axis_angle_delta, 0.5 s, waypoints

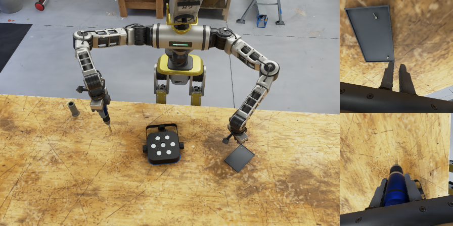R 479 -340 289, 0 0 -100, -100 1 0, 34. L 466 326 83, -14 21 -97, -86 -51 1, 12. Base. Camera 1161 20 1245, -59 -4 -81, -7 100 0

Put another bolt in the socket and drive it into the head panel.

right position: 0.0 0.0 0.1; gripper: 2.4
left position: -0.3 4.6 -5.0; rotation: 0.54 0.23 0.81 5.6
base: 0.0 0.0 0.0
